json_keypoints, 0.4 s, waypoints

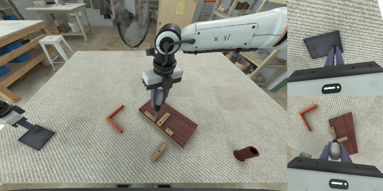R 428 -64 199, 0 0 -100, 34 -94 0, 34. L 387 601 15, 0 0 -100, 41 91 0, 7. Base. Head 0 48. Camera 149 -1 555, 67 0 -74, 0 -100 0
{"right": {"points": [428.3, -63.8, 318.7, 418.8, -38.4, 198.7, 437.5, -89.6, 198.7]}, "left": {"points": [386.9, 600.8, 135.0, 392.8, 613.1, 15.0, 381.7, 588.3, 15.0]}, "base": [0.0, 0.0, 0.000], "head": [0.000, 0.837]}

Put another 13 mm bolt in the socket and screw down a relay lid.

{"right": {"points": [428.1, -64.2, 319.6, 424.4, -54.0, 199.7, 431.4, -73.3, 199.6]}, "left": {"points": [385.9, 601.2, 132.8, 390.9, 610.0, 12.8, 382.5, 591.6, 12.8]}, "base": [-0.3, 0.0, 0.000]}
